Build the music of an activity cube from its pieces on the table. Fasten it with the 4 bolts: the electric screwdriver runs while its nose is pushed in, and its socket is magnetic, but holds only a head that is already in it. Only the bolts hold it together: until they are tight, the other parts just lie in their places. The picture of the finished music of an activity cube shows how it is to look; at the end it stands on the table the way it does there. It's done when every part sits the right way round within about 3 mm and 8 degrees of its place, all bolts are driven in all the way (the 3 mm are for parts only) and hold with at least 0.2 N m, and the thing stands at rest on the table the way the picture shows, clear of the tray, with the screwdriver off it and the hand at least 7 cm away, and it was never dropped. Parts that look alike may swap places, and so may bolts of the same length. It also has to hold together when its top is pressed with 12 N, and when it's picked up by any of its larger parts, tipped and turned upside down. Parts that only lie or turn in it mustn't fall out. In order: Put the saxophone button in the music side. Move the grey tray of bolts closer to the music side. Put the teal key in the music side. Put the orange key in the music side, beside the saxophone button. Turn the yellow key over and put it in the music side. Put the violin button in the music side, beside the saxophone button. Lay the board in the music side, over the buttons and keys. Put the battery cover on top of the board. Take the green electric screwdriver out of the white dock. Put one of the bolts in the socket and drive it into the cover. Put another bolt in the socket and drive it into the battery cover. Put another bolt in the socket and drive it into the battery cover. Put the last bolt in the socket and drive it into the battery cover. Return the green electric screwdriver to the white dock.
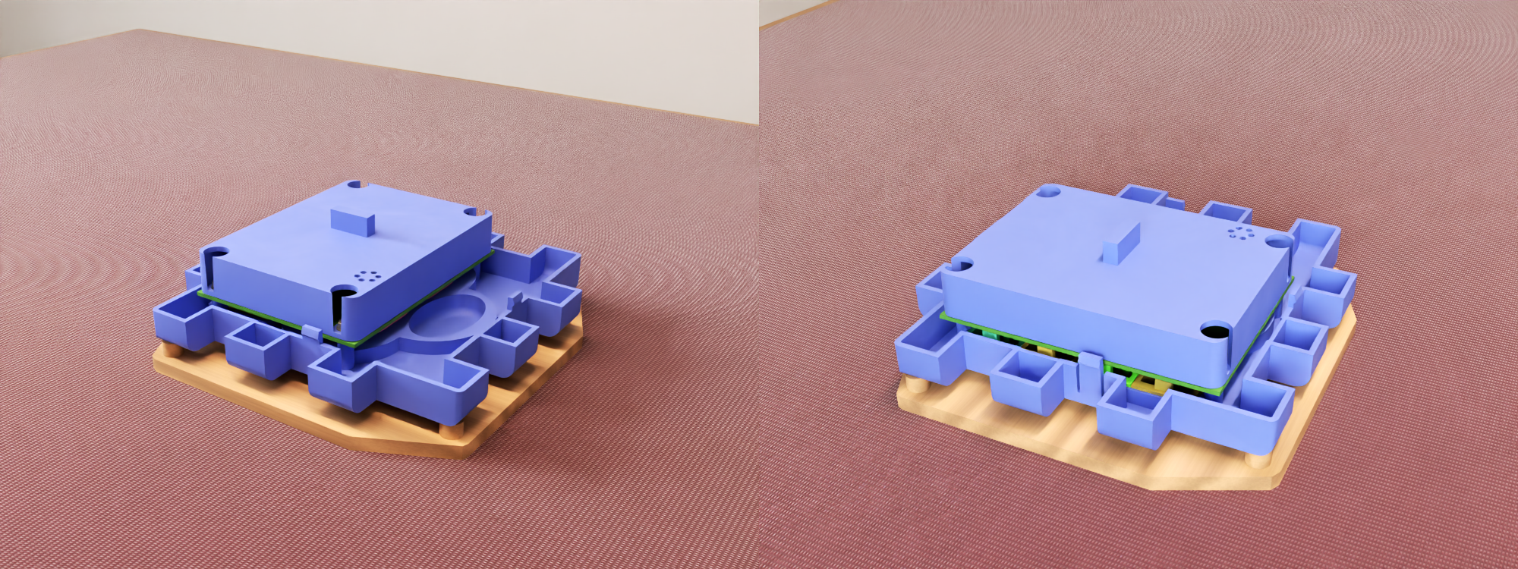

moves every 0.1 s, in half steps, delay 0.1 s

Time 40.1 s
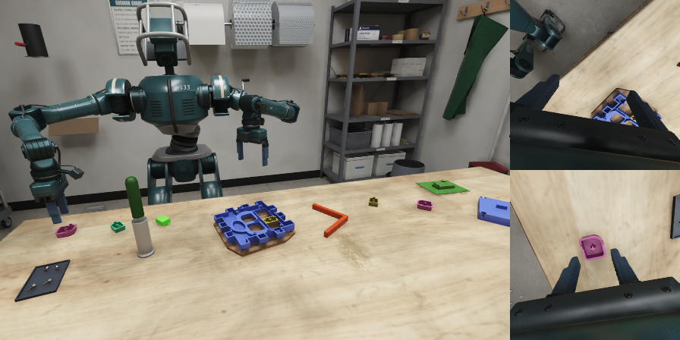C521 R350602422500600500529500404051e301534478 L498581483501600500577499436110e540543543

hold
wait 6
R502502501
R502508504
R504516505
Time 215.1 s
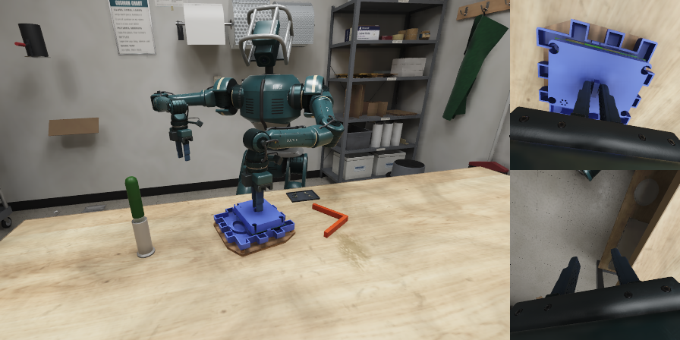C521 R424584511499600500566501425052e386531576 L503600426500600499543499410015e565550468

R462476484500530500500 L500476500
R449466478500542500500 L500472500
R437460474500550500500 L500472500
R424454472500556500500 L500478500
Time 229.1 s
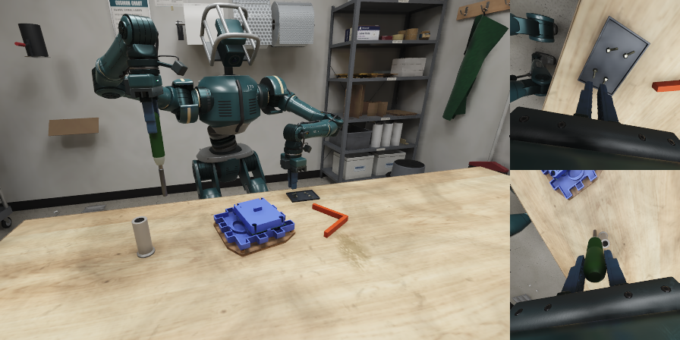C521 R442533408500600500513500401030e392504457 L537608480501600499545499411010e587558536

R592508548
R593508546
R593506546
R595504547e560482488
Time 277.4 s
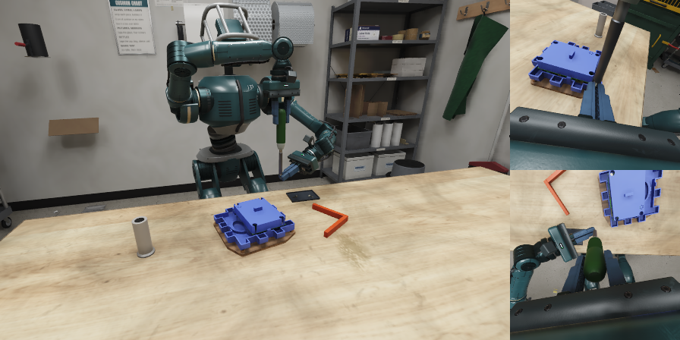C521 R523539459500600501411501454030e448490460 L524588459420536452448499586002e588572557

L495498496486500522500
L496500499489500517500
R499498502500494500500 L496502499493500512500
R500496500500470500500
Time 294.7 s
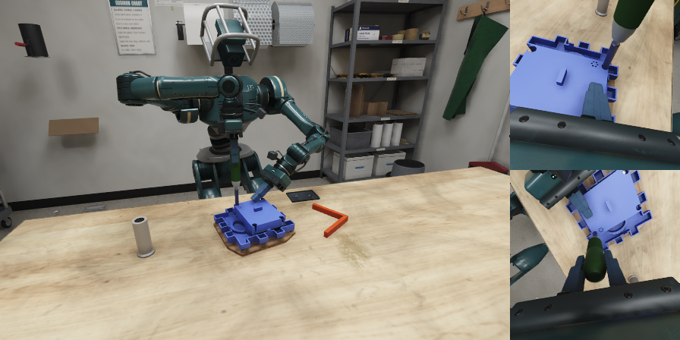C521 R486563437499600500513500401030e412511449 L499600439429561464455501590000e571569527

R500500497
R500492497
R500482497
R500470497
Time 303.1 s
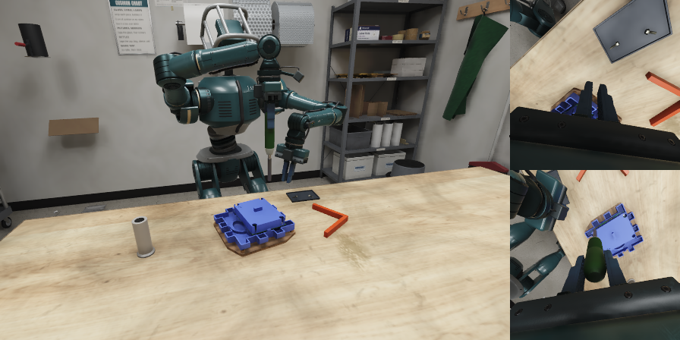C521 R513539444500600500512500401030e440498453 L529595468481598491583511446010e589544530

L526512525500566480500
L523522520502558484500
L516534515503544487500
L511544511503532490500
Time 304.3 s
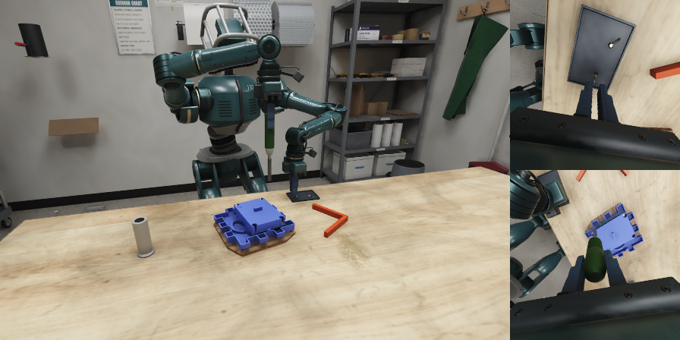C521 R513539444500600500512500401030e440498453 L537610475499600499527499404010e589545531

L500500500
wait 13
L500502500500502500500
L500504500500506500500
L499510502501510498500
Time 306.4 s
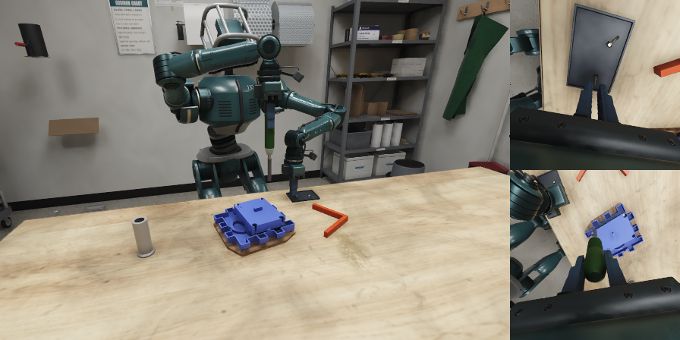C521 R513539444500600500512500401030e440498453 L537613476500600499519499402010e588546531

L502514501
L502510501
L500508500
L500504500
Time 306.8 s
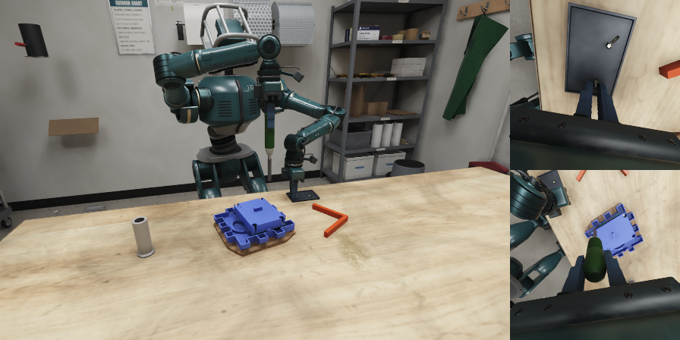C521 R513539444500600500512500401030e440498453 L537616476501600499515499401010e588548530

hold
L500504500500500500490
hold
hold
hold
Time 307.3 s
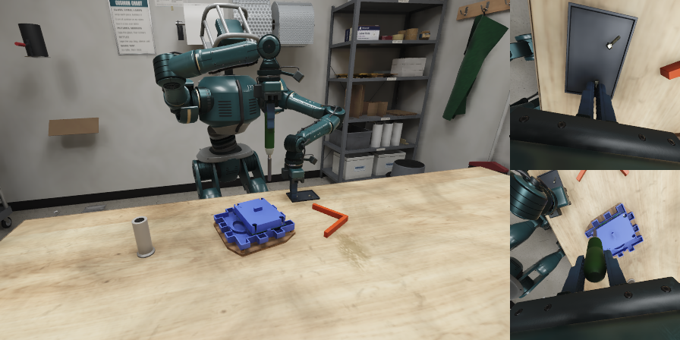C521 R513539444500600500512500401030e440498453 L537617476501600499515499401003e587548530

hold
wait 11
R503498502 L502500501
R505498506 L502492501
R511498516 L502478501
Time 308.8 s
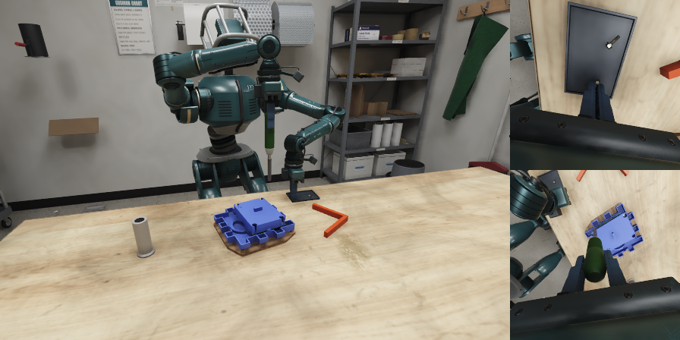C521 R513539444500600500512500401030e440498453 L537617476501600499515499401002e588548530

R518498529 L500460500
R525498537 L500446500499494502500
R528498539 L501440498499484504500
R526496538 L500446500498472509500e513476510
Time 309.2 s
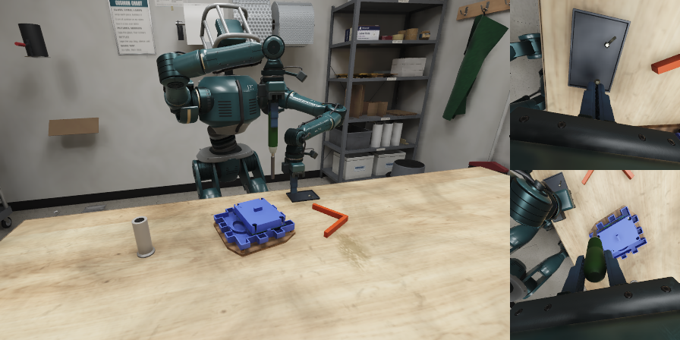C521 R517539449500600500513500401030e443497454 L538609476500600499517499401002e589545531

R525496537 L498454496497458513500
R521498531 L495466494497446518500
R516498522 L493482492497436523500
R510498513 L493494492498430526500
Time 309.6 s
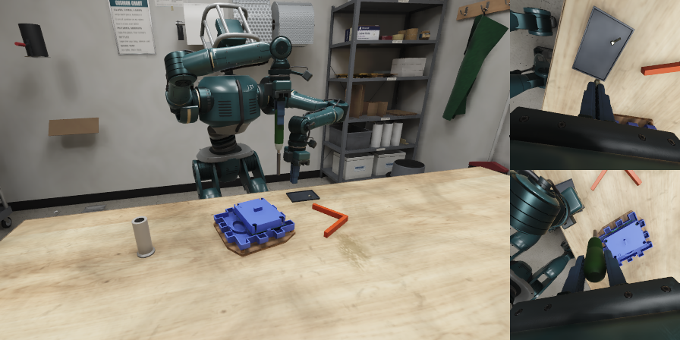C521 R522539457499600500512500401030e448496456 L537599475492600496545500410002e592542534

R504498505 L495498491499426527500
L495496491502426530500
L496496492506426532500e513512533
L496498492508428532500
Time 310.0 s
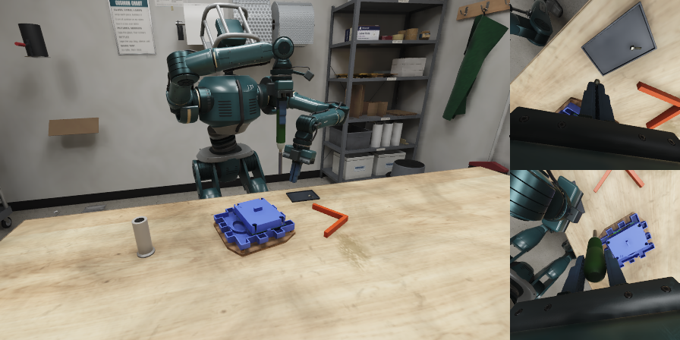C521 R523539458500600500512500401030e449496457 L536598473477596487583513446002e594546541

L495498491512430534500
L495496491515430537500
L496494489516432538500
L497494490520434540500
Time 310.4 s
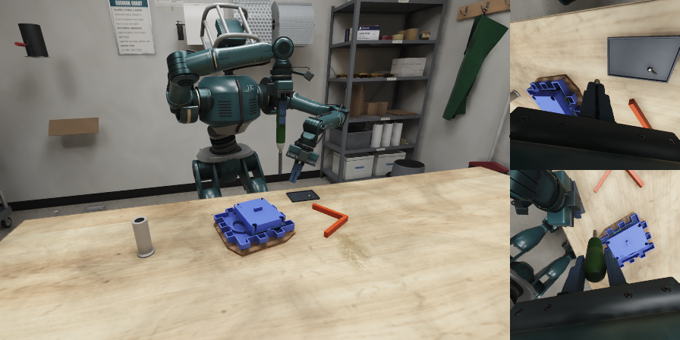C521 R523539458500600500512500401030e449496457 L535597471462590479593537495002e596549547

L496494492521436541500
L496494492524436541500e505510526
L495494491527440543500
L496494492529442545500
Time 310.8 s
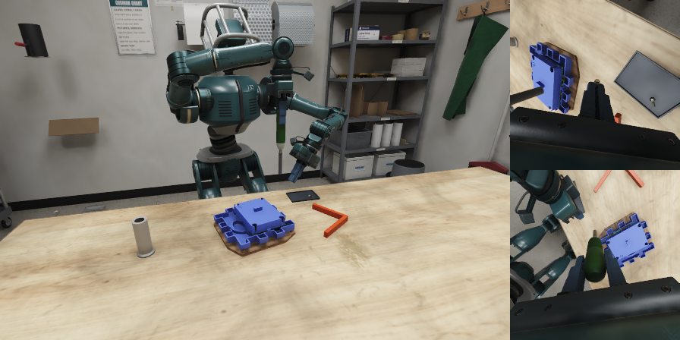C521 R523539458500600500512500401030e449496457 L535596469449581471568559543002e597552553

L498494493532444547500
L498494493533446548500
L496494492536448548500
L496492492538452549500
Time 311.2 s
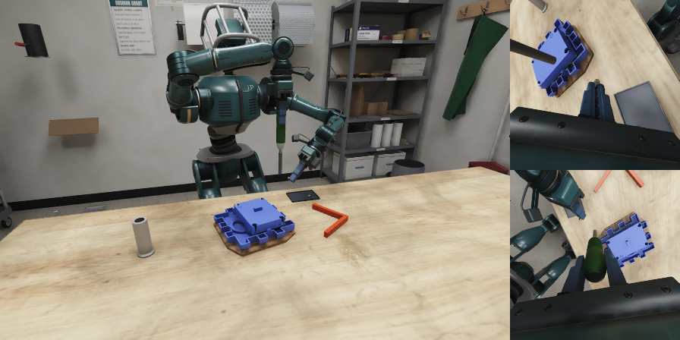C521 R523539458500600500512500401030e449496456 L534595468437569464522560577002e597556557

L496492492538456552500
L496494492538458552500e499510514
L493494492539462548500
L491492488536466542500
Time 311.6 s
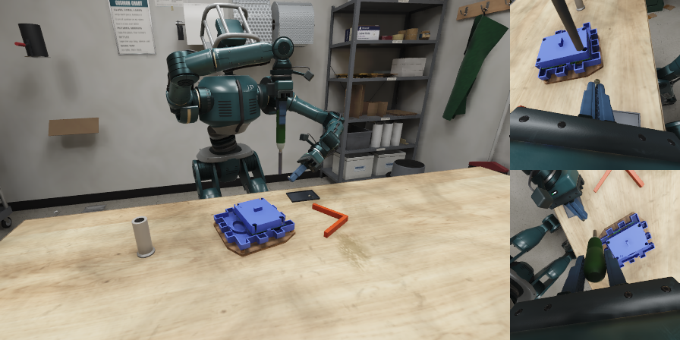C521 R523539458500600500512500401030e449496456 L533594466427554458474535590002e597559560

L484492485529474538500
L478494483521482529500
L472494481512488517500
L471494482507492508500
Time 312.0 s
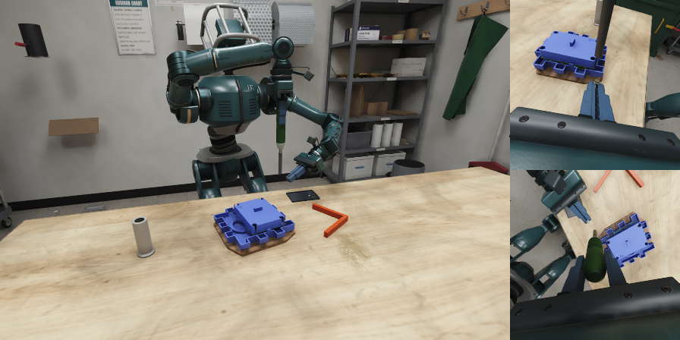C521 R523539458500600500512500401030e449496457 L530592463422543454451505587002e595561560

L472494484
L478496486500500500500
L486500492
L494500495
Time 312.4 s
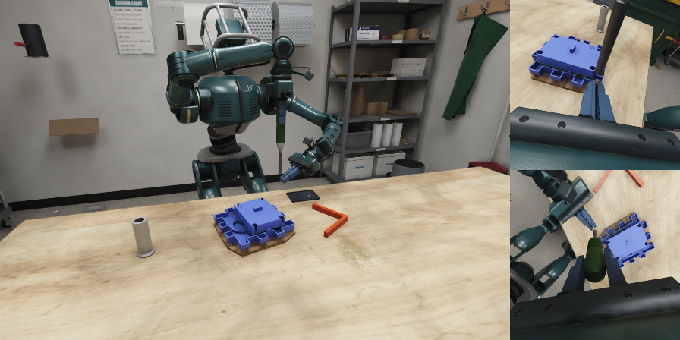C521 R523539458500600500512500401030e449496457 L525591460422541453448500585002e594562556

L498500499
hold
hold
hold
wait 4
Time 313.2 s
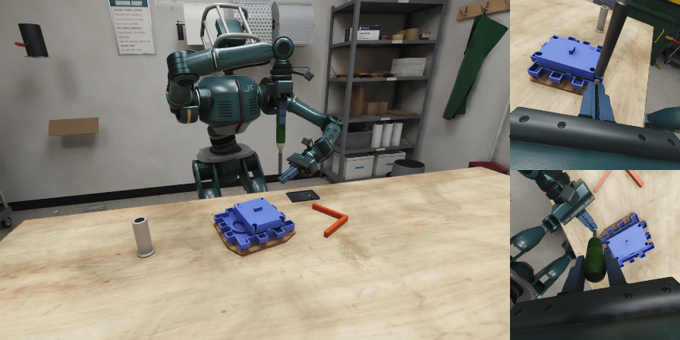C521 R523539458500600500512500401030e449496457 L523591459422541453448500586002e593562555

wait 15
L498498499
L498492499503500500500
L497486500504500498500
L498486499502500497500
L498490499502500497500
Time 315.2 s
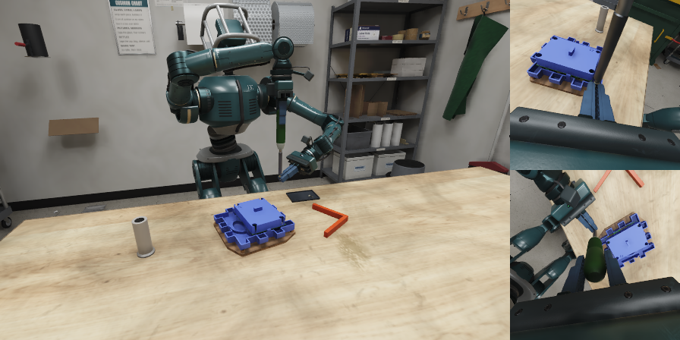C521 R523539458500600500512500401030e449496457 L523589459423543453448499586002e594561554

L498492499
L500492500
L502494501
L505494504
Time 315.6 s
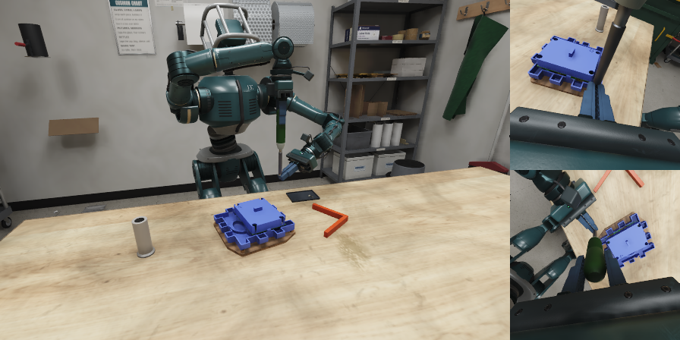C521 R523539458500600500512500401030e449496457 L523588459423544454448499586002e594559553

L505496504
L503498502498500503500
L500498500494500511500
L498498499488500519500
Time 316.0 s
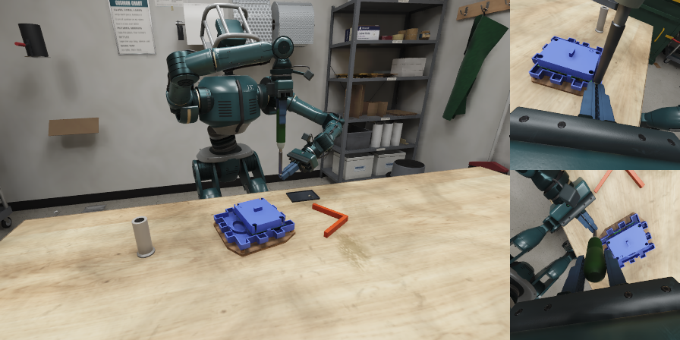C521 R523539459500600501513501401030e449496457 L524588459422543454448499586002e595559554

L497498498486500522500
L497498498486500522500
L497496498488500519500
R500500500500504500500 L497496498492500514500
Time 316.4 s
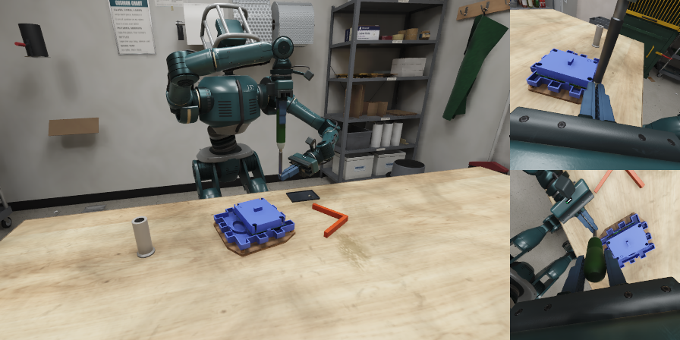C521 R523539458500600501512501401030e449496456 L523588459417526450448499586002e591567558

R500500500500526500500
R500502500500554500500
R502502501500578500500 L498496499
R500500503500592500500e497480510
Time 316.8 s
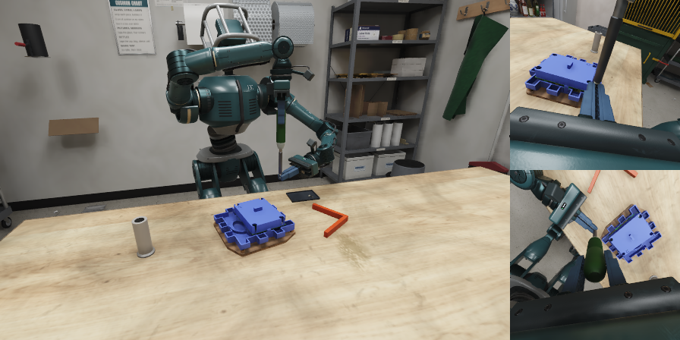C521 R523539458500600501486501401030e449496457 L523588458416522450449499586002e589571558

R499500502500598500500
R499500502500598500500
R500500500500586500500 L500496500
R500500500500570500500
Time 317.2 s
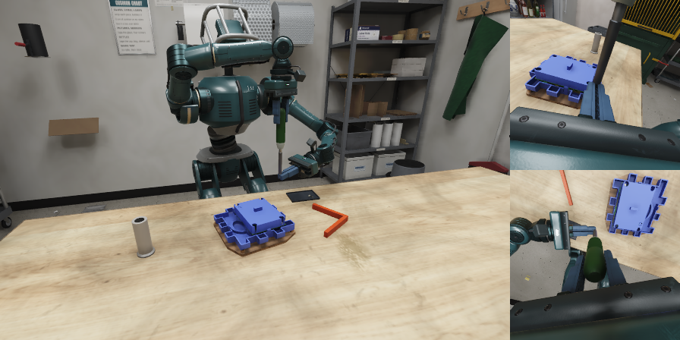C521 R523539459500600500431500428030e448492459 L522587458416521450449499586002e589571558

R499500502500542500500 L500498500
hold
R500500500500502500500
R500500500
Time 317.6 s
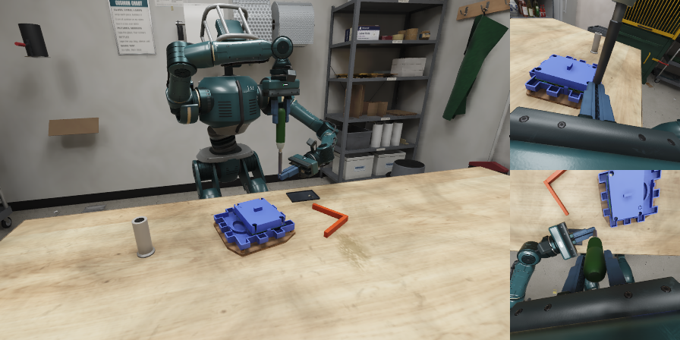C521 R523539459500600500411500454030e448490460 L522587458416522450449499586002e589571558

hold
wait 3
L499500502499500502515
L499500502499500502506
L500500500500500500500
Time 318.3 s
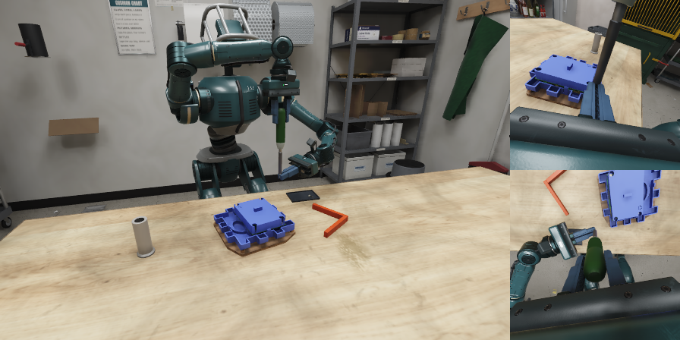C521 R523539459500600500411500454030e448490460 L522587458416521450449499586002e589571558

hold
L502500501
hold
hold
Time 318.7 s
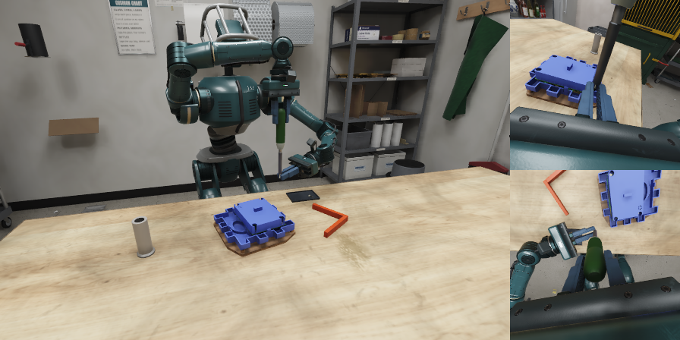C521 R523539459500600500411500454030e448490460 L522587458416521450449499586007e589571558

hold
hold
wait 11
L502500501
L505500504
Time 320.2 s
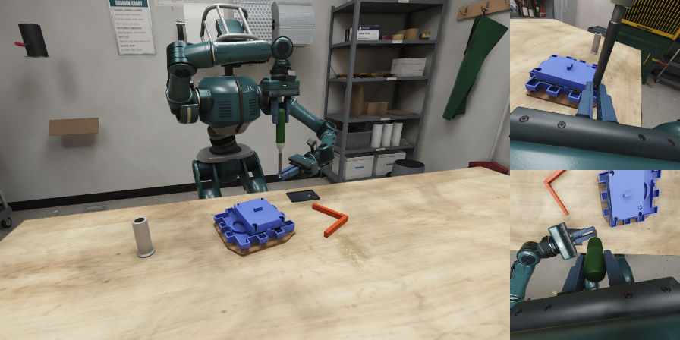C521 R523539459500600500411500454030e448490460 L522587458416521450449499586007e589571558

L512502507
L515502509
L519504505501500498500
R497500498 L521506496504500495493
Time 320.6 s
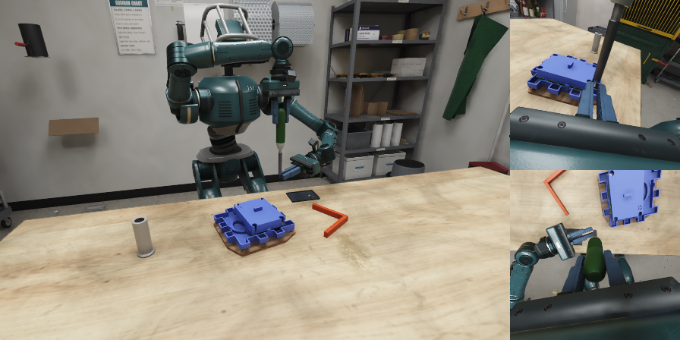C521 R523539459500600500411500454030e448490460 L525587460416521450448499586007e590571560

R487502490 L516506479506502489500
R476504482 L507506465508504483500e505472454
R462510471 L495506444511504479500
R451518465 L488508427514504475500
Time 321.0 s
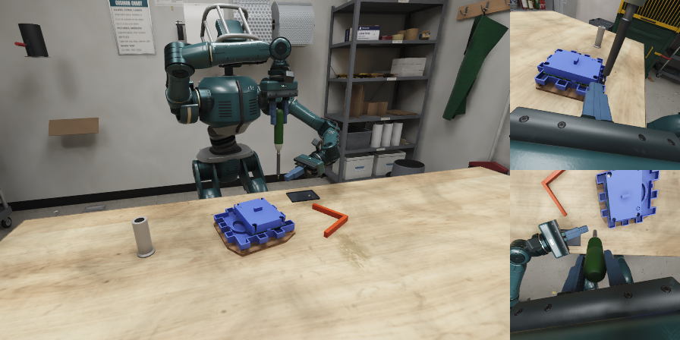C521 R520539457500600500411500454030e446491458 L528588456417529452450499586000e591567556

R446528461 L478508417513506473500
R447532464 L473508414513506473500
R456532472 L471510420512504474500
R469530478 L472514431511504479500
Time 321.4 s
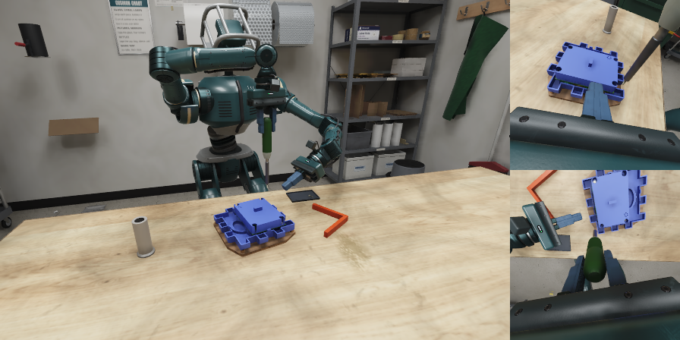C521 R510545449500600500411500454030e435494454 L524590439422548459453500588000e585560534

R483524489 L474518445508502483500
R492516497 L473520457507502488500
R499508502 L475518471503500492500
L478516483
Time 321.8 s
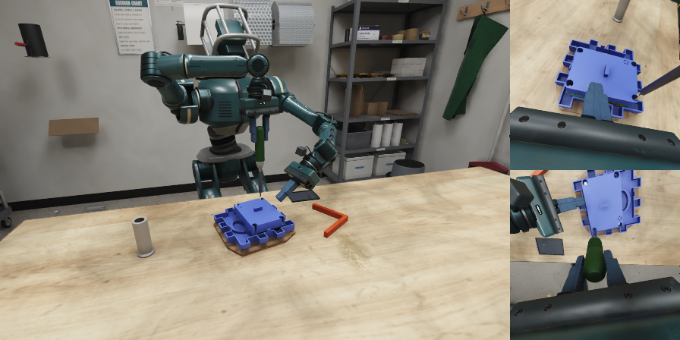C521 R505551446500600500411500454030e430497453 L518594427428560465456499590000e574555519

L486512492
L491508496
hold
hold
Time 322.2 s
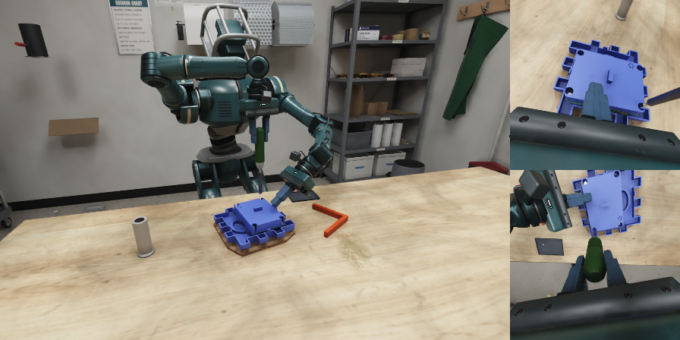C521 R505551446500600500411500454030e430497452 L514596424429561465455500589000e570555517

hold
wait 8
R500502500
R502504501
R502508501
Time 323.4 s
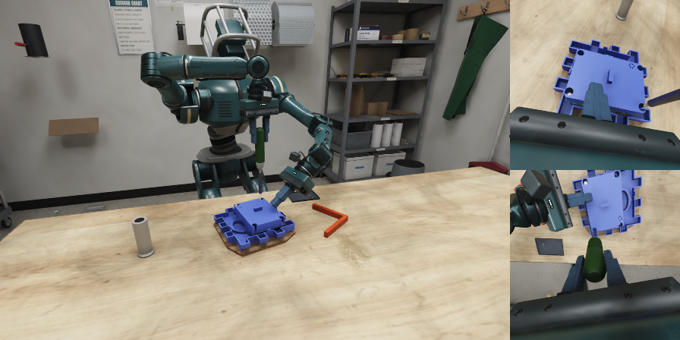C521 R505551446500600500411500454030e430497452 L514596424429561465455500589000e570556517

R502508501
R500508500e502496501
R502508501
R502506501
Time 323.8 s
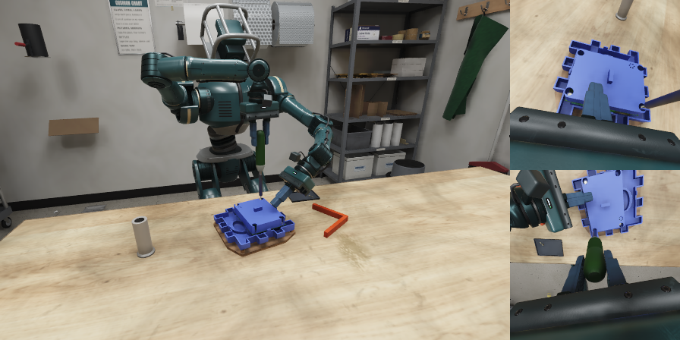C521 R505554446500600500411500454030e431497452 L514596424429561465455500589000e570556517

R502508501
R500510500
R500510500
R500508500
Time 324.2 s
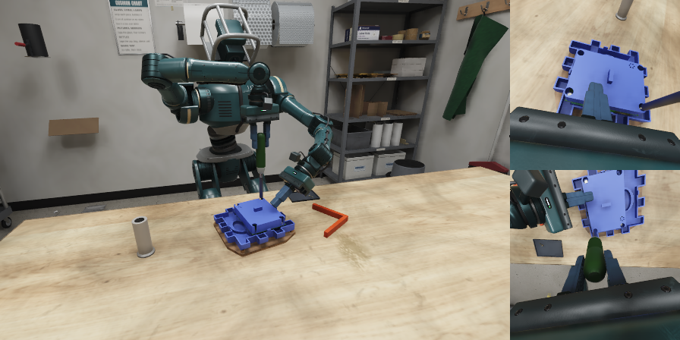C521 R506556447500600500411500454030e431498452 L514596424429561465455500589000e570556517

R500508500
R500510500
R500510500
R500508500
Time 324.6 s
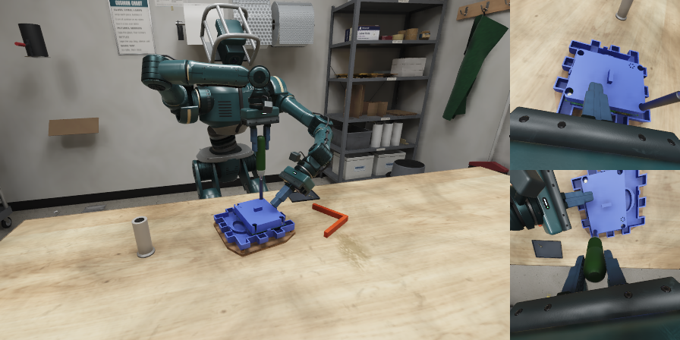C521 R506558447500600500411500454030e431499452 L514596424429561465455500589000e570556517

R500508500
R500496500
hold
hold
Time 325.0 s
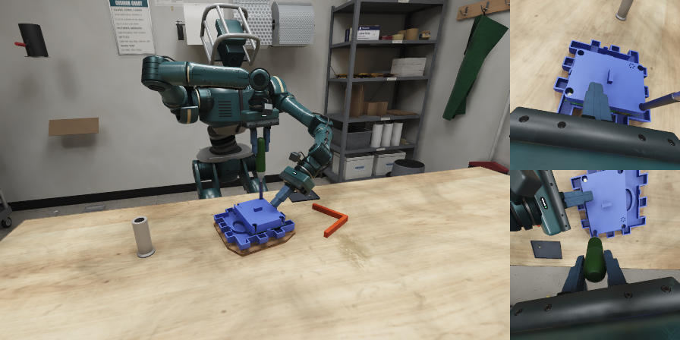C521 R506559446500600500411500454030e431499451 L514596424429561465455500589000e570556517

hold
hold
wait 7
R502502501 L500504500
R500508503 L500512500
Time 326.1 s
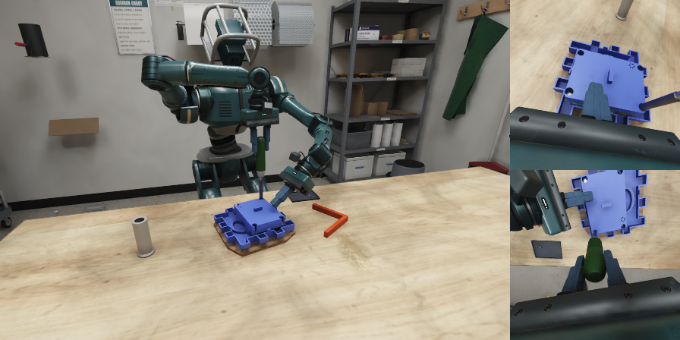C521 R506559446500600500411500454030e431499452 L514596424429561465455500589000e570556517

R499514502 L500518500
R500516500 L500520500
R500514500 L500518500
R500514500 L500518500
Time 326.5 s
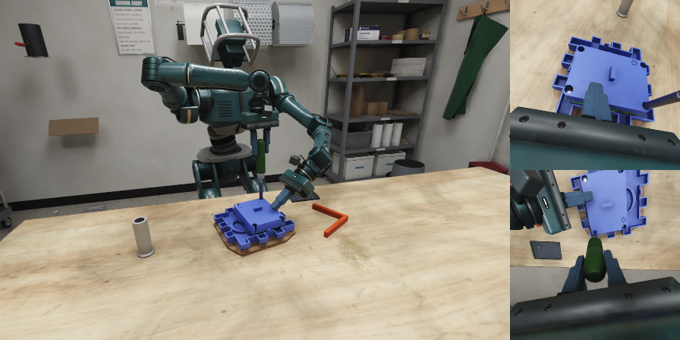C521 R506561447500600500411500454030e431500451 L514599424429561465455500589000e569557517

L502520501
L502522501
R501510498 L502520501
R501512498
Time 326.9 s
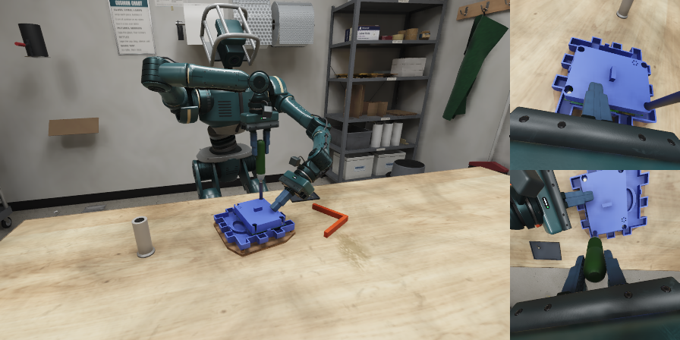C521 R506561447500600499411500454030e431500451 L514600424429560464455501589000e569558517

hold
L503518502
hold
R501512498
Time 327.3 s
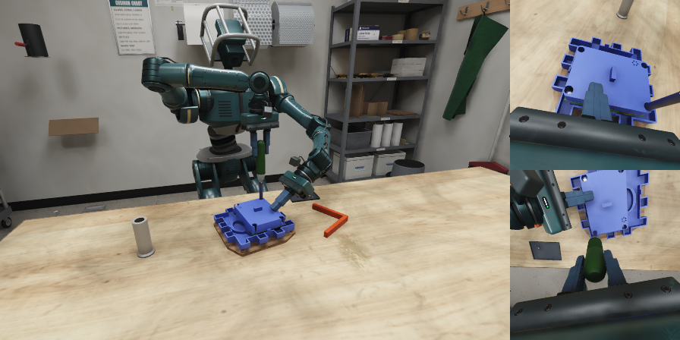C521 R506562447500600499411500454030e431500451 L514600424428560464455501589000e568558517

hold
hold
hold
hold
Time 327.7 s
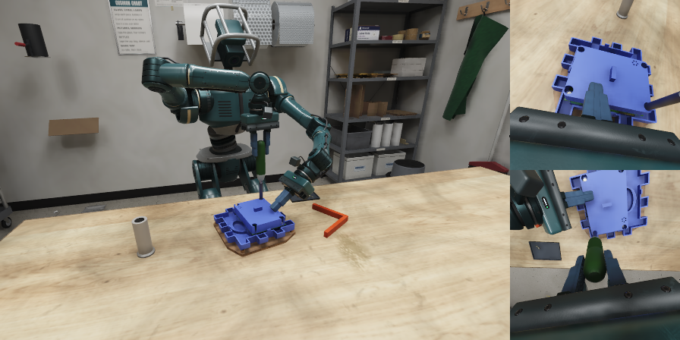C521 R506562447500600499411500454030e432501451 L514600424429560464455500589000e569558517

hold
R501512498
hold
hold
